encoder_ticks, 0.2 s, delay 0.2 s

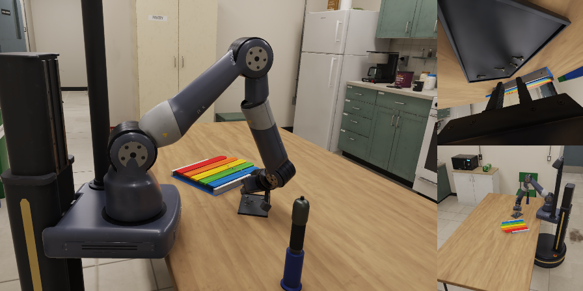R joints -14 58 97 66 59 30, 397 260 34, -28 74 -62, -94 -35 1, 28. Torso joints 472. Base. Camera 234 -770 522, 5 95 -30, 100 -4 4
1894,2703,3150,2794,2718,2395,28,472,0,0,2048

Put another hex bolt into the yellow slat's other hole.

1895,2714,3142,2789,2720,2392,12,472,0,0,2048
